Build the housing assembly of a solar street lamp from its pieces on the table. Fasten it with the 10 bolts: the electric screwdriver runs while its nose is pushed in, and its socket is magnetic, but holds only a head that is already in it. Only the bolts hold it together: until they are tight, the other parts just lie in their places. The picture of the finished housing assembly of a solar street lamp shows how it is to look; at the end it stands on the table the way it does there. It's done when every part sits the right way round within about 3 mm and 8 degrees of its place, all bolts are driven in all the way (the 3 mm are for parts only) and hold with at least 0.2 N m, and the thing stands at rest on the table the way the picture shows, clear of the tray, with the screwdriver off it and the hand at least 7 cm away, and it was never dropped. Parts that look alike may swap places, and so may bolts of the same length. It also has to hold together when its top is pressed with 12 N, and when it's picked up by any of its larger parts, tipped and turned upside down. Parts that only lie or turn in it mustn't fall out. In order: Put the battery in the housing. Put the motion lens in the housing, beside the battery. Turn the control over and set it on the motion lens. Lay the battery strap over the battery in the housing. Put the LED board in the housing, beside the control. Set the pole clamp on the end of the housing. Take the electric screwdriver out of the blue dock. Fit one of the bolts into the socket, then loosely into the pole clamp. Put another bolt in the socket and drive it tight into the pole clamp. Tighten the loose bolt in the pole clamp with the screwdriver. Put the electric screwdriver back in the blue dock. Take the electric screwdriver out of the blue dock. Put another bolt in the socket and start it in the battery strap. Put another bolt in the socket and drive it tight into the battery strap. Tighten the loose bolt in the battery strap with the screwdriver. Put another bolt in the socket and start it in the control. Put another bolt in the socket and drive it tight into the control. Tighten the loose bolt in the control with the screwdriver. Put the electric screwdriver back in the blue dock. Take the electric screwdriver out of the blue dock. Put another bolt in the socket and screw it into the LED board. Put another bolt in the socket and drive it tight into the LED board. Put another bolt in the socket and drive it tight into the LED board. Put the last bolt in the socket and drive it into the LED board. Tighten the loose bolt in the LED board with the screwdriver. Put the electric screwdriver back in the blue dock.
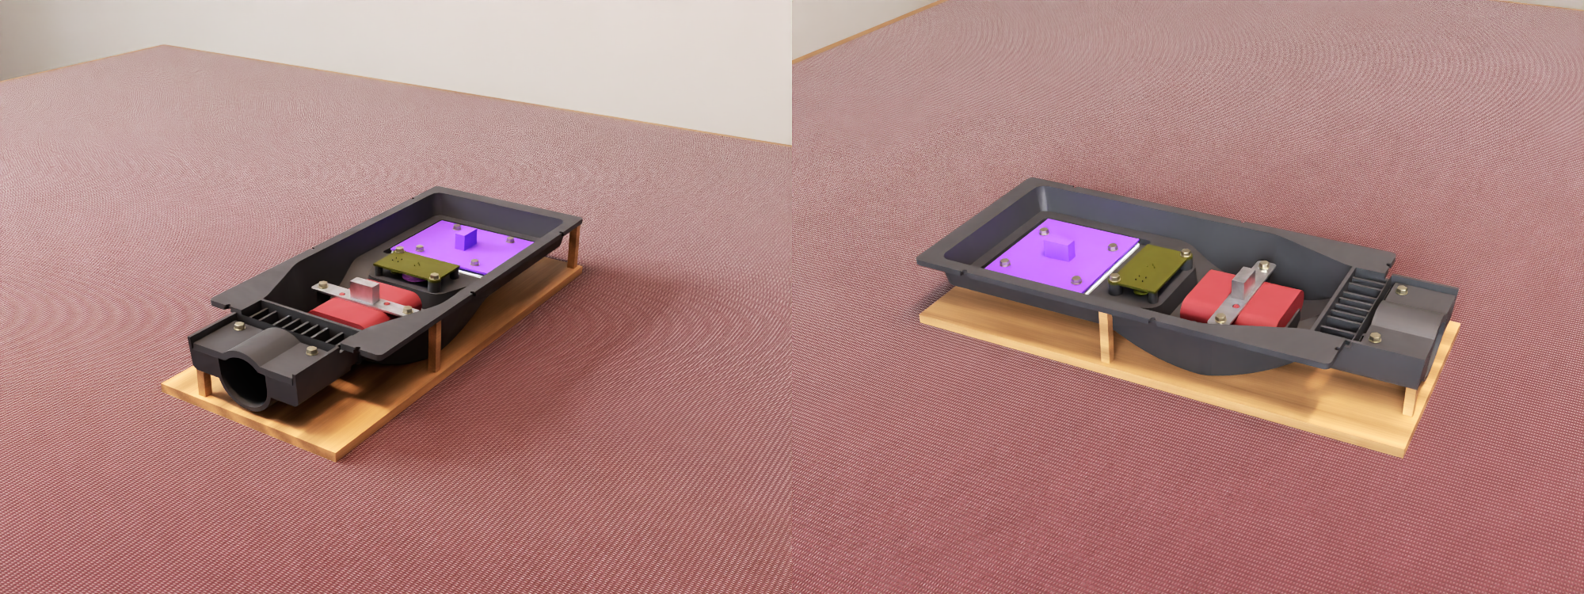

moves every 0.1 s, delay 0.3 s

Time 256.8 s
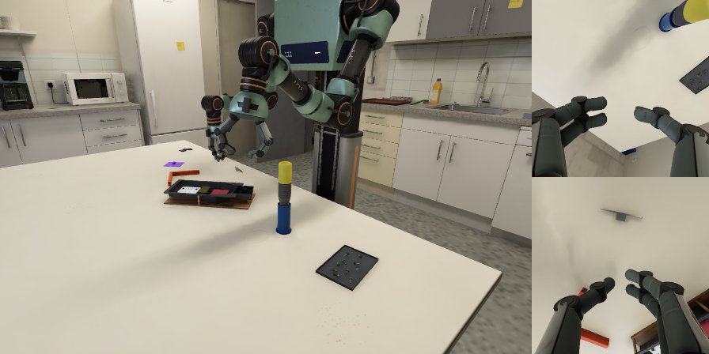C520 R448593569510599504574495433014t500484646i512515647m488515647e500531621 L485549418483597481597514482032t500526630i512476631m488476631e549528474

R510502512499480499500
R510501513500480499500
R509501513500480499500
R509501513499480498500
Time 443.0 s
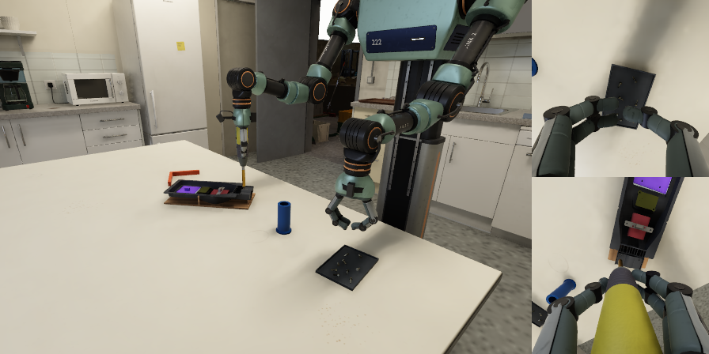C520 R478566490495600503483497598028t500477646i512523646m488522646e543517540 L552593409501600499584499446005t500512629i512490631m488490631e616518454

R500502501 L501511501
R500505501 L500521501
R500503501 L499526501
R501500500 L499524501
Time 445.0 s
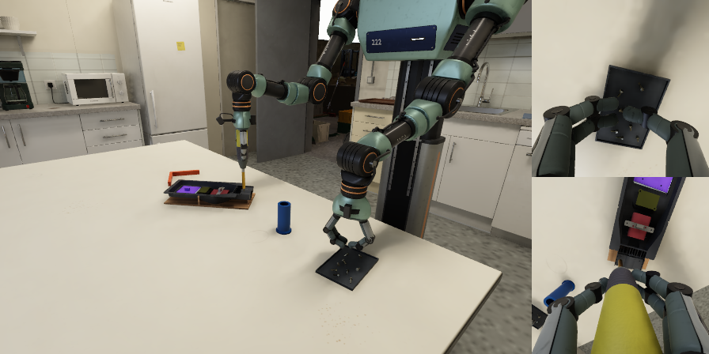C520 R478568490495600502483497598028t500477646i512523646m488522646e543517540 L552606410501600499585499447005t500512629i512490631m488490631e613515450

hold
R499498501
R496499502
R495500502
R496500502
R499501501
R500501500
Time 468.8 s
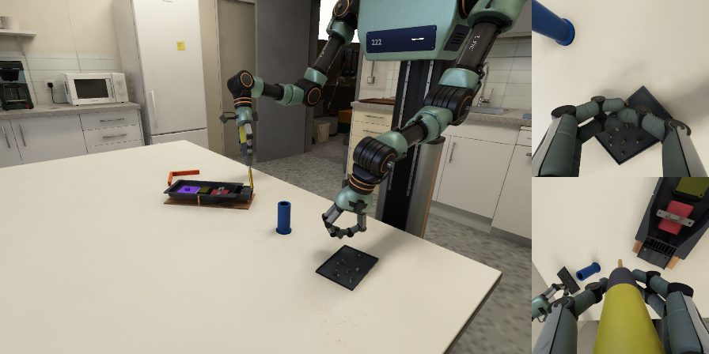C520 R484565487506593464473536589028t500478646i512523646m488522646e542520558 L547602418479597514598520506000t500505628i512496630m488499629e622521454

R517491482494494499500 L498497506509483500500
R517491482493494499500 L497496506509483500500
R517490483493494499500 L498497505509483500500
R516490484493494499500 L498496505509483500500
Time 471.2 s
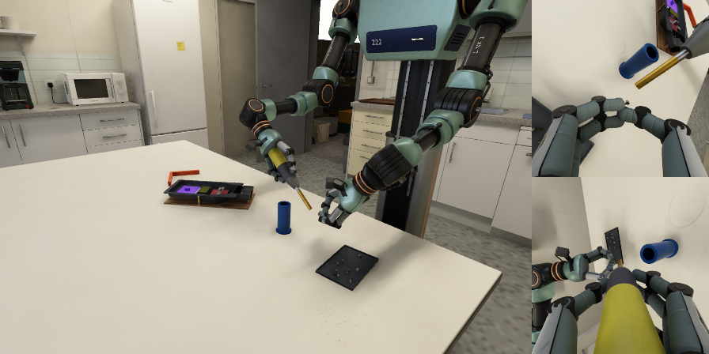C520 R516571449542568440456573552028t500478645i512523646m488522646e550519537 L536593430451575544509454589000t500505629i512497630m488498629e626522451

L500501502
L502498501
hold
hold
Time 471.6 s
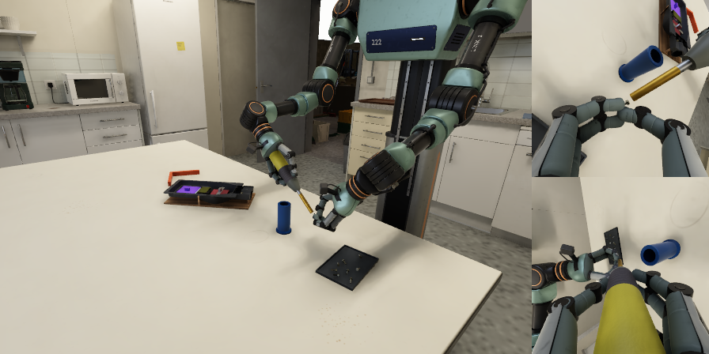C520 R516572448542568440456573552028t500478645i512523646m488522646e550519536 L533596433451575545507452588000t500505629i512497630m488498629e623521450

hold
hold
hold
hold
hold
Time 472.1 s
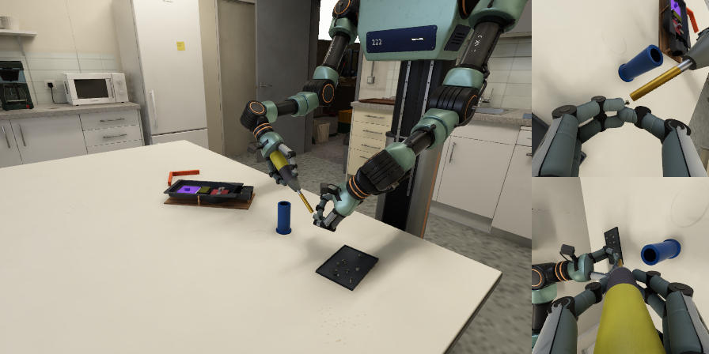C520 R516572448542568440456573552028t500478645i512523646m488522646e550519536 L533596433451575544507452588000t500505629i512497630m488498629e623521451

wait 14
R503499500
R504499499
R504500498
R503499499
R503500499
hold
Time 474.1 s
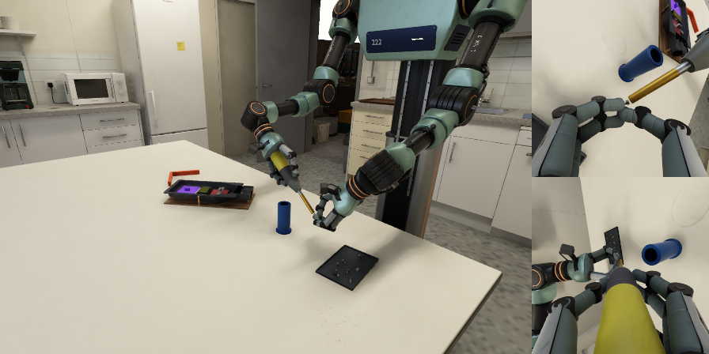C520 R517572448542568440456573552028t500478645i512523646m488522646e550519536 L533596433451575544507452588000t500505629i512497630m488498629e623521451

R502500501
R501499501499499500500 Lt500495497
R501499501498498502500
R500498500497496504500
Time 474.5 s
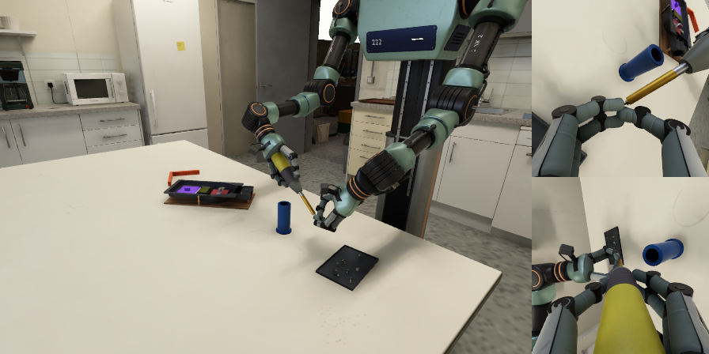C520 R518573447542568440456573552028t500478645i512523646m488522646e551519535 L533596432451575544507452588000t500504628i512496630m488498630e623521451

R501498500496495505500
R501497500496494505500 Li500505497
R502497501495493506500
R502497501494492507500
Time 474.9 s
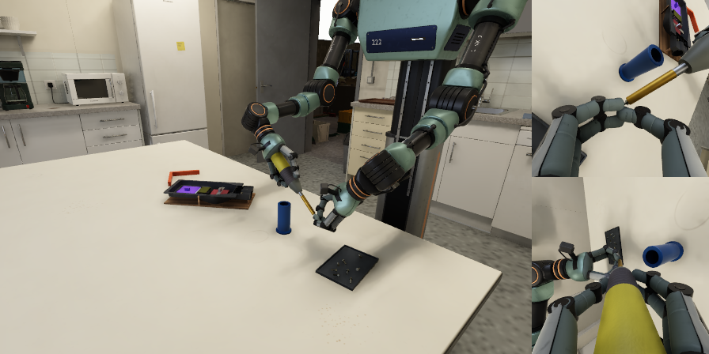C520 R518573447542568440452573549028t500478645i512523646m488522646e550519535 L533596433451575544507452588000t500504629i512496630m488498630e623521451

R503499502493491509500
R502499502492490510500
R501499502491489511500
R500499501491488511500
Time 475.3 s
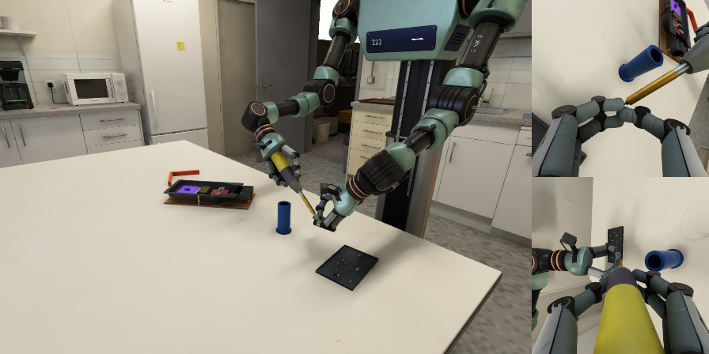C520 R518572447542567439440571537028t500478645i512523646m488522646e550519535 L533596433451575544507452588000t500504629i512496630m488498630e623521451

R500499501491488511500
R500498500492489510500
R501498500496495505500
R501498500501501499500
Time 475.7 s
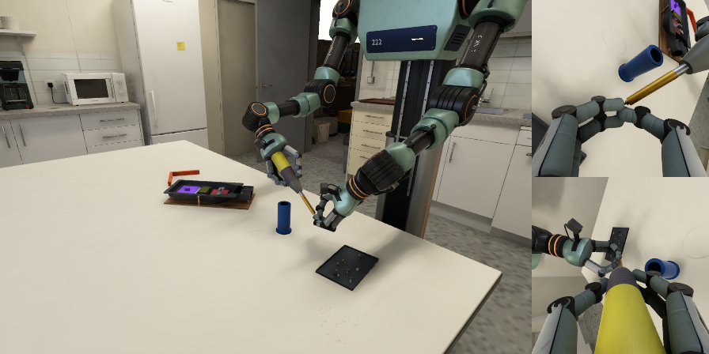C520 R518572448541566438425564518028t500478645i512523646m488522646e551520536 L533596433451575544507452588000t500504629i512496630m488498630e623521451

R502498501506508493500
R501498501509513489500
R501498501512516486500
R501498500513517484500
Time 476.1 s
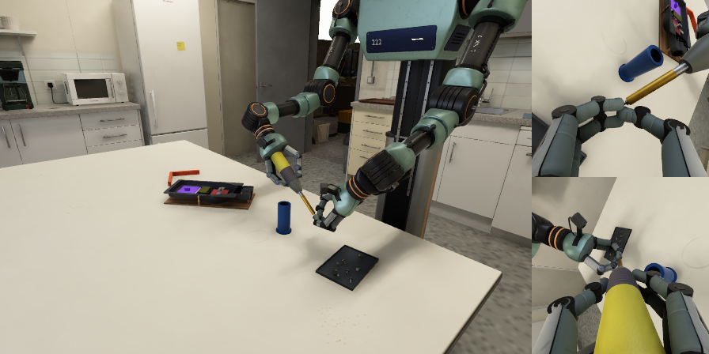C520 R518572447542566437422561512028t500478645i512523646m488522646e551519536 L533596433451575544507452588000t500504629i512496630m488498630e623521451

R501497500513517484500
R501498500513517484500
R501498500513518484500
R501498500513517484500
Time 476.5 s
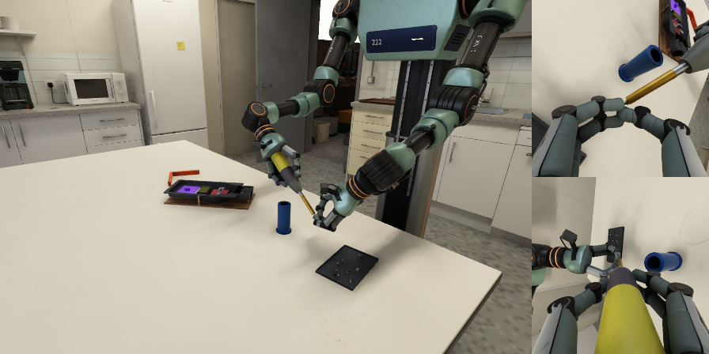C520 R518573447542567439441571539028t500478645i512523646m488522646e550519536 L533596433451575544507452588000t500504629i512496630m488498630e623521451

R501498501513517485500
R501497501513517485500
R501498501513517485500
R501498500511515486500
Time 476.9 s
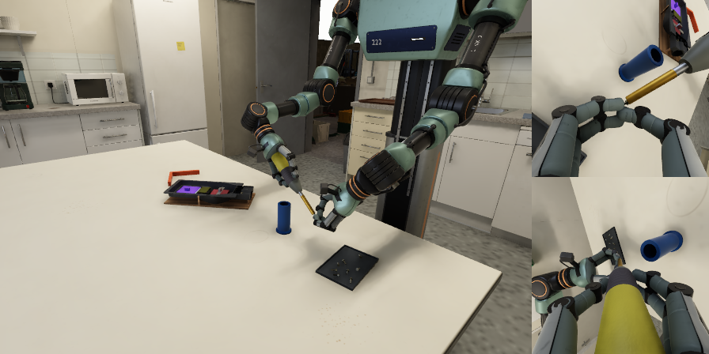C520 R517573447543569441471572563028t500478645i512523646m488522646e550519535 L533596433451575544507452588000t500504629i512496630m488498630e623521451

R501498500508511490500
hold
R501498501497496504500
R502498501491488511500
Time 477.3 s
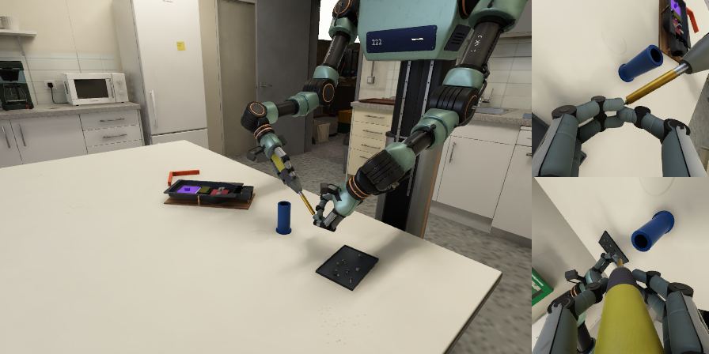C520 R517573448544570443498564577028t500478645i512523646m488522646e550519535 L533596433451575544507452588000t500504629i512496630m488498630e623521451

R502498501488483515500
R501498501486481517500
R501499501485481518500
R501499501486482517500
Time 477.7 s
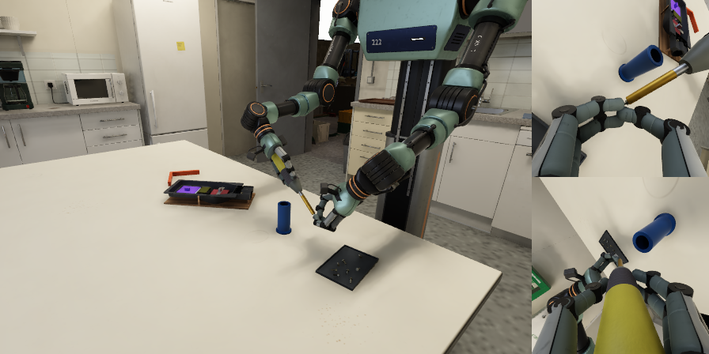C520 R517573447543569443490567574028t500478645i512523646m488522646e550519535 L533596433451575544507452588000t500504629i512496630m488498630e623521451

R501498501491488511500
R501498501
hold
hold
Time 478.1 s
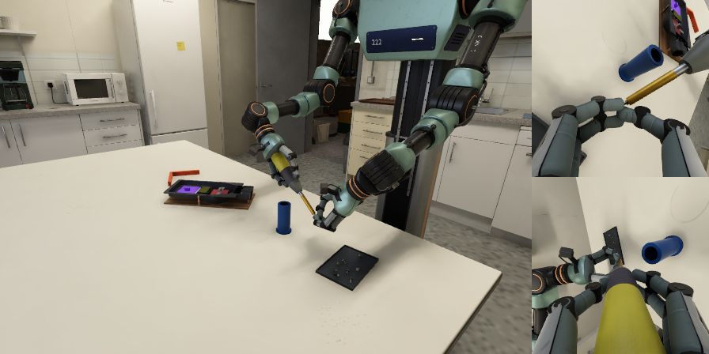C520 R518573447542569440457573553028t500478645i512523646m488522646e550519535 L533596433451575544507452588000t500504629i512496630m488498630e623521451

hold
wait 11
R501497501
R499495503
R499495504
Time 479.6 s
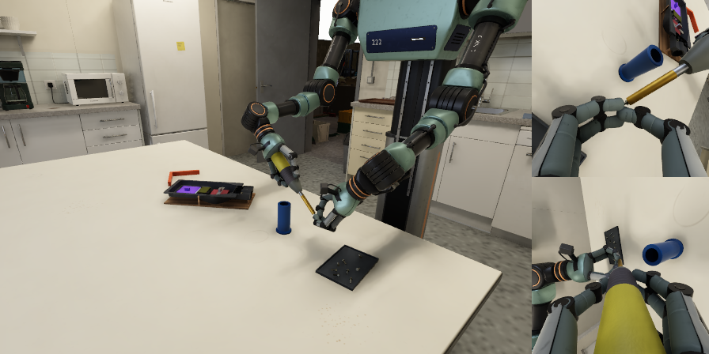C520 R518573447542568440455573552028t500478645i512523646m488522646e550519535 L533596433451575544507452588000t500504629i512496630m488498630e623521451

R499496504
hold
hold
hold
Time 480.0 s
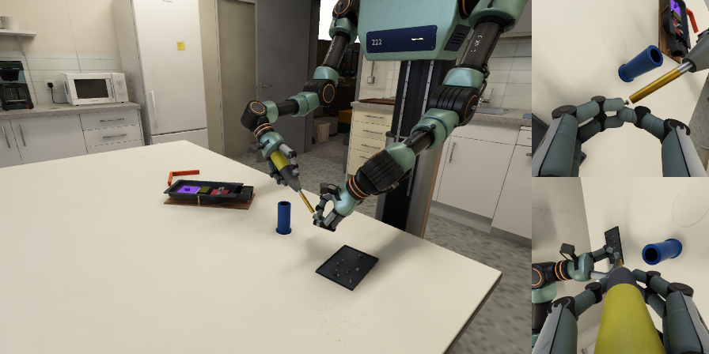C520 R517572448542568440455573552028t500478645i512523646m488522646e550519536 L533596433451575544507452588000t500504629i512496630m488498630e623521451

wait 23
R501499500
R502500499
R502500499
R502500499
hold
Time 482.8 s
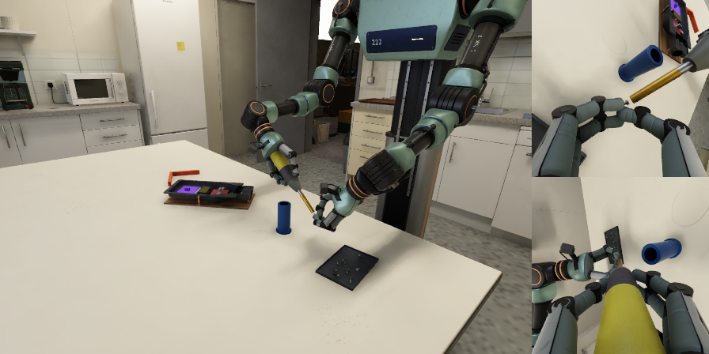C520 R517572448542568440455573552028t500478645i512523646m488522646e550519536 L533596433451575544507452588000t500504629i512496630m488498630e623521451

R502499500
R502499500
R502500501
R501499501499498502500
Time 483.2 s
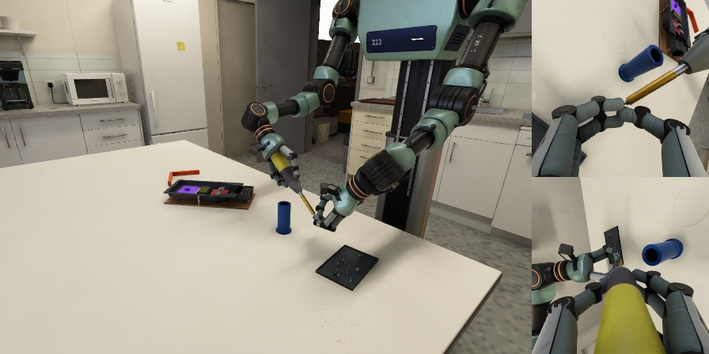C520 R518573447542568440455573552028t500478645i512523646m488522646e550519535 L533596433451575544507452588000t500504629i512496630m488498630e623521451

R500498501497496503500 Lm500503498
R500497500496495505500
R501497500495494506500
R502497500495493507500
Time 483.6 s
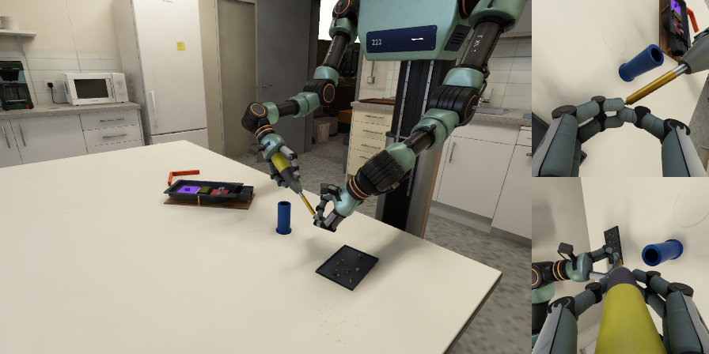C520 R518573447542568440453573550028t500478645i512523646m488522646e550519535 L533596433451575544507452588000t500504629i512496630m488498630e623521451

R503498501494493507500
R503498502493491508500
R502499503492490509500
R500499502491489511500
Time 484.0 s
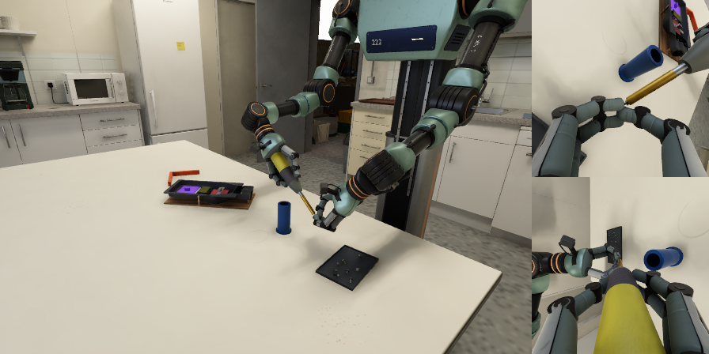C520 R518573447542568439443571541028t500478645i512523646m488522646e550519535 L533596433451575544507452588000t500504629i512496630m488498630e623521451

R500499501491488512500
R500498501491488511500
R500498500492489510500
hold
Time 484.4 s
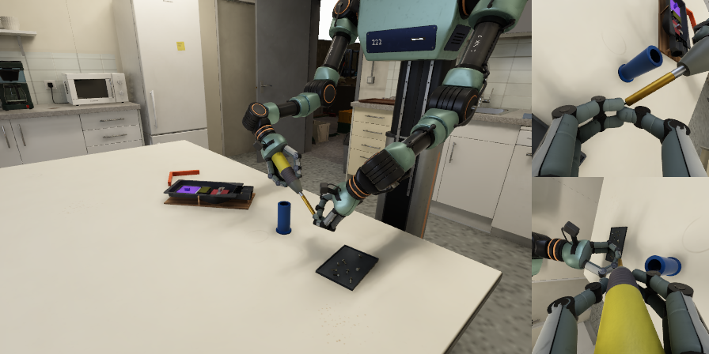C520 R518573448541567438429566524028t500478645i512523646m488522646e551520536 L533596433451575544507452588000t500504629i512496630m488498630e623521451

R501498500500500500500
R502498501506508493500
R502498500510513488500
R501498500512516485500
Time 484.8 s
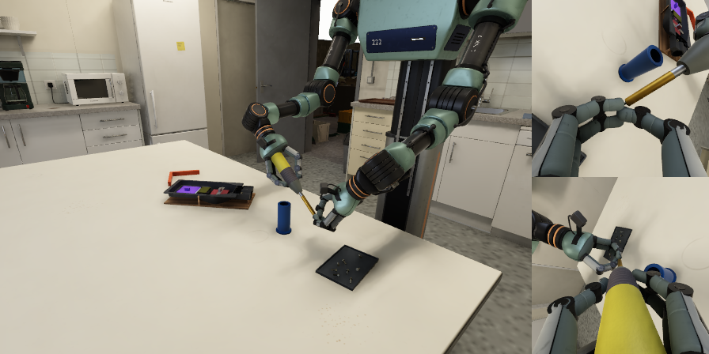C520 R519573447542566437420559509028t500478645i512523646m488522646e551519536 L533596433451575544507452588000t500504629i512496630m488498630e623521451

R501498500512517485500
R501498501513517485500
R501498501513518484500
R501498500513518484500
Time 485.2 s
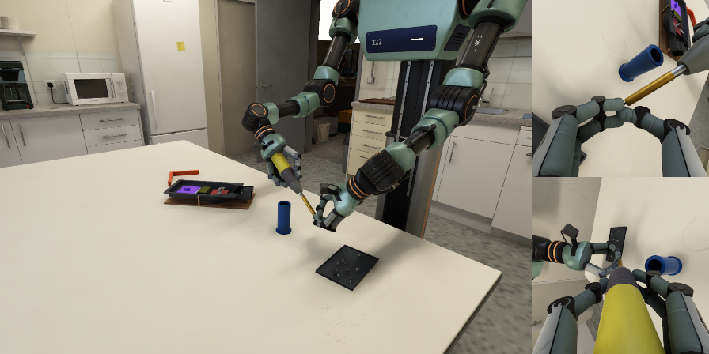C520 R518573447542567438433568528028t500478645i512523646m488522646e550519535 L533596433451575544507452588000t500504629i512496630m488498630e623521451

R501498500513518484500
R501498500513517484500
R501498501513517484500
R501498501513517485500t500523491
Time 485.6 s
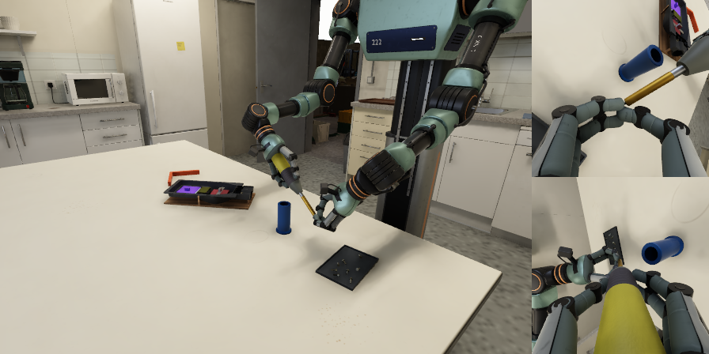C520 R518574447542568440459573555028t500478645i512523646m488522646e550519535 L533596433451575544507452588000t500504629i512496630m488498630e623521451

R500497501512515486500
R501498500508511490500
hold
R502498501497496504500
